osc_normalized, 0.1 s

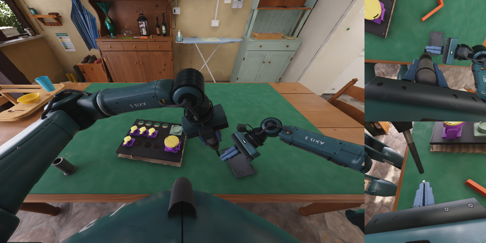R 373 -177 76, -19 70 -69, 97 23 -3, 2. L 351 -94 229, 11 -39 -91, 4 -92 40, 35. Base. Head 0 44. Camera 111 0 541, 72 0 -70, 0 -100 0

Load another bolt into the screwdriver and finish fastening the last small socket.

[-0.003, 0.001, 0.001, 0.003, -0.013, 0.017, 1.00, 0.000, 0.000, 0.000, 0.000, 0.000, 0.000, 0.54, 0.000, 0.000, 0.000, 0.000, 0.000]
